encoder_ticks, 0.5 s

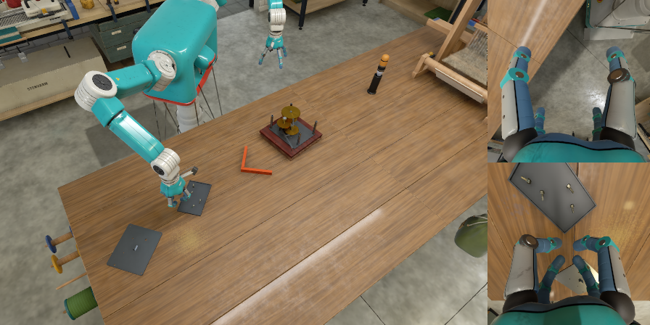R joints 53 125 -90 107 -67 53 -107, 225 -643 858, 0 0 -100, 6 -100 0, 27, tips 0 -22 119, 18 0 117, 0 18 117, -17 0 117. L joints 113 62 -108 117 -72 65 -69, 406 204 925, 0 0 -100, -74 -68 0, 126, tips 0 73 123, 73 0 123, 0 -73 123, -73 0 123. Torso joints 380. Base. Camera 609 -1166 1845, -15 60 -79, 97 25 0
2655,3468,1027,3264,1282,2650,831,27,0,-22,119,18,0,117,0,18,117,-17,0,117,3336,2750,820,3381,1228,2784,1261,126,0,73,123,73,0,123,0,-73,123,-73,0,123,380,0,0,2048

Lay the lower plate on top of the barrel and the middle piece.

2638,3423,877,3007,1488,2621,523,42,0,-27,123,28,0,123,0,28,123,-27,0,123,3336,2750,820,3382,1228,2784,1261,126,0,73,123,73,0,123,0,-72,123,-72,0,123,380,0,0,2048
